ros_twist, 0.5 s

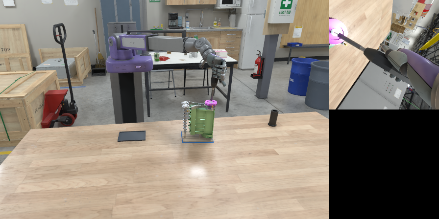R 854 452 345, 77 -47 -43, 44 88 -17, 0, tips 65 96 79, 21 43 88, 5 35 81, -11 32 76, -28 39 73. Base. Camera 1826 120 659, -90 10 -42, 11 99 -1

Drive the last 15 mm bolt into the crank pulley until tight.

twist: {linear: {x: -0.020, y: -0.001, z: 0.005}, angular: {x: 0.03, y: -0.14, z: 0.00}}
gripper: {position: 0.000}
thumb: {thumb_x: 0.000, thumb_y: 0.000, thumb_z: 0.000}
index: {index_x: 0.000, index_y: 0.000, index_z: 0.000}
middle: {middle_x: 0.000, middle_y: 0.000, middle_z: 0.000}
ring: {ring_x: 0.000, ring_y: 0.000, ring_z: 0.000}
little: {little_x: 0.000, little_y: 0.000, little_z: 0.000}
cmd_vel: {linear: {x: 0.000, y: 0.000}, angular: {z: 0.000}}
